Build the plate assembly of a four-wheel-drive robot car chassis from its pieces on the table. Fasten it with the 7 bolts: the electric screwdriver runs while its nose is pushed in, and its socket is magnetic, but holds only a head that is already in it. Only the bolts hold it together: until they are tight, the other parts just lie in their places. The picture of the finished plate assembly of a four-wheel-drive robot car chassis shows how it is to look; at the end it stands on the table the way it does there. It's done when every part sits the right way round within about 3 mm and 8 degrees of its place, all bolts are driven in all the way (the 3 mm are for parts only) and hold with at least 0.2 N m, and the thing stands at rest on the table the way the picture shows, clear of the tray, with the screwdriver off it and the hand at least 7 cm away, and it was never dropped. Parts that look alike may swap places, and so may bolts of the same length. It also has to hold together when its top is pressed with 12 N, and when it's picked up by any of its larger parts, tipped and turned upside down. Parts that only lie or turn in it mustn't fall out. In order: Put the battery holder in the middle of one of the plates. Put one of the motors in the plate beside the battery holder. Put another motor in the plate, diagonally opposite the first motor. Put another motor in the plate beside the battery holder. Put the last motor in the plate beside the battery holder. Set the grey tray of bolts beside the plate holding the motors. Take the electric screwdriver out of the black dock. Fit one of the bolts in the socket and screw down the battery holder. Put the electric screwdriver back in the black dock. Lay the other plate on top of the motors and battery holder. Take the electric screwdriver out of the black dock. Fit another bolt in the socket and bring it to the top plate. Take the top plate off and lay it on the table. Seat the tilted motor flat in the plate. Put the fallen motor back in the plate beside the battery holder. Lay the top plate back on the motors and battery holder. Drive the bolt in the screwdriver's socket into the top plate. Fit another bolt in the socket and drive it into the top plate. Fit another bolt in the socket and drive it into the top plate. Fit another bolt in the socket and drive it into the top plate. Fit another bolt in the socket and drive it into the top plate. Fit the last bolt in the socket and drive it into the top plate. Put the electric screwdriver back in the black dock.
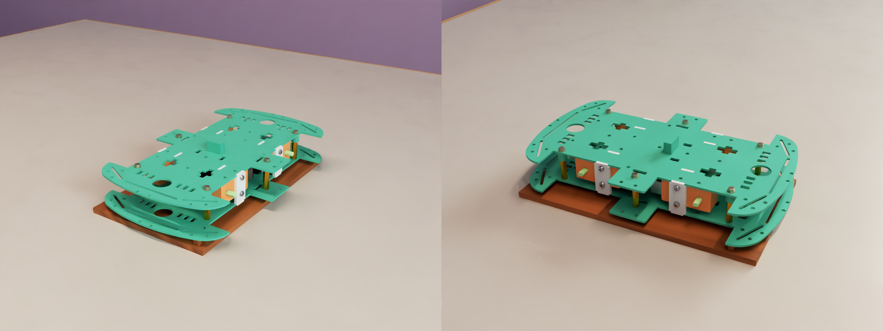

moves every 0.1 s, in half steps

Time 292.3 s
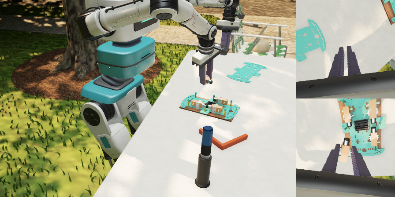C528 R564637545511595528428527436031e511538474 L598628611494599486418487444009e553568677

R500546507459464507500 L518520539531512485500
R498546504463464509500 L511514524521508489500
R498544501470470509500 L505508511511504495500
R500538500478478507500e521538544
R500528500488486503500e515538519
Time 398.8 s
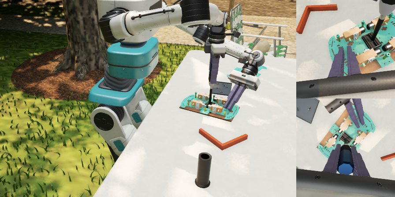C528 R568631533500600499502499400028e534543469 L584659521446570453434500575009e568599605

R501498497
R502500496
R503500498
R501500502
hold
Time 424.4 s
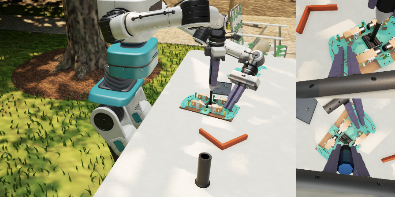C528 R569634533500600499502499400028e535545469 L584659521447570453434500575009e568599605

R497488499
R498478501
R498464501 L499502503
R503454501 L498490501
R503452501e491470501 L500480500
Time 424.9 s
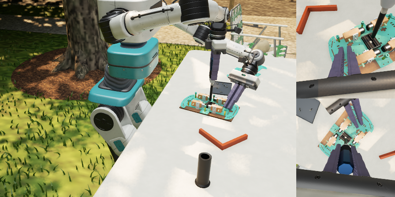C528 R568625533500600499502499400028e533542469 L584658521447570453434500575009e568599606

R502460499 L502476499
R500476500 L502482499
R500490500 L501490497
L499496498
hold
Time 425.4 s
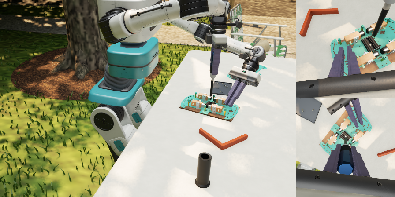C528 R568621533500600499502499400028e532538469 L584655521447570453434500575009e569598606

hold
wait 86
R500496496 L502498503502500499540
R498490489 L505494511502500496540
R495482477 L512486523507500493540
R492472462500502500500 L519476537513500487540
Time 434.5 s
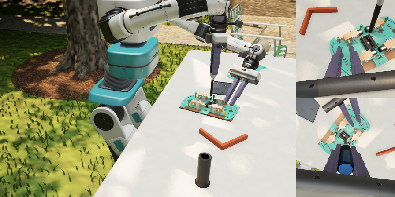C528 R568619531500600499502499400028e531537467 L585654523448572454434500575020e570597609

R487464447 L526468552516500485540
R480462432500502500500 L535466565518500484540
R478464421 L540468574519498481540
R479468416498502501500 L541472578520498483533
R481472415 L543476582518500484500
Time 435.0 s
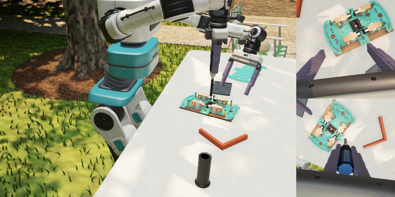C528 R563609511500600500500500400028e517535451 L596644542463587468433498574121e574588622

R481478412499502503500 L542480584516500485500
R480480410e436504453 L541484583516500485500
R479482411500502500500 L543486582516500485500
R479484411 L545488581515500486500
R480486413498502501500 L544492579515498486500
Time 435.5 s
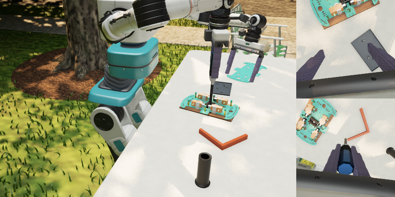C528 R557604486500600501499501400028e499538438 L608640565477596482432498573121e575581634

R481486415 L541494578515498486500
R481486415498502501500 L540498581515500486500
R480486413e445512478 L541500583515500486500
R480490413 L540502581515498486500
R479494411498502501500 L540502581515498486500
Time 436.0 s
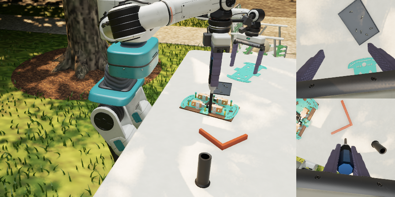C528 R552601462499600500497500400028e484543431 L619639588491599495430497572121e573577644

R478496407 L541502583515500486500
R477496405499502498500 L541504583514498484500
R478498410 L544504583515498483500
R479500411498502501500 L546506582515500483500
R479502411498502501500 L546512582517498482500
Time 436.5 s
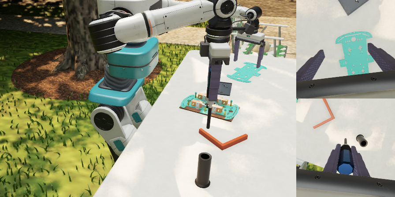C528 R546601439500600500496500400028e473549428 L630640608504600508430498571121e570575653

R478504414e475508497 L544518583519498481500
R479508423498502501500 L543522582518498479500
R483508437498504501500 L541526578518498479500
R490508459 L534528568518500479500
R495504477 L527524554515500483500
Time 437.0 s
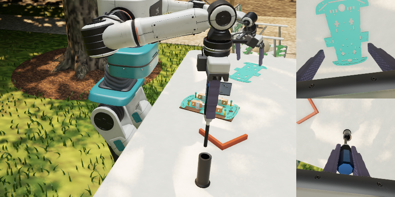C528 R541603417499600501493501400028e469552427 L642647633524594526428499569121e566576659

L519516533511498488500
R499498498499500498500 L512510519506498491500
hold
hold
hold
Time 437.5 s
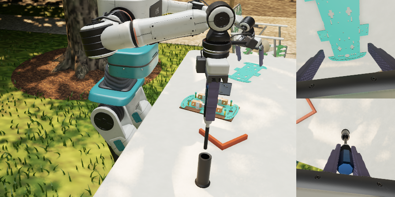C528 R540603416500600500493500400028e468552427 L645649638529590531427500569121e566577660

hold
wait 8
R503500501
R503506501
R502518499
R500530500
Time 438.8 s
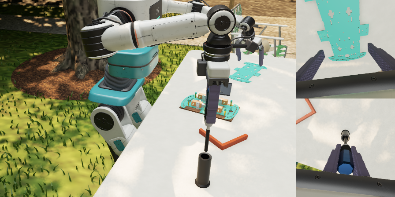C528 R541606416500600500493500400028e468552427 L645649637529590531427500569121e566577660

R501542502
R501548502
R501554502
R501558502
R499558503
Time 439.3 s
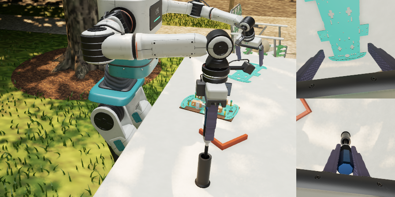C528 R541622416500600500493500400028e467556427 L645649637529590531427500569121e566577660

R499552503
R499542503
R500534500
R501524497
R501518497
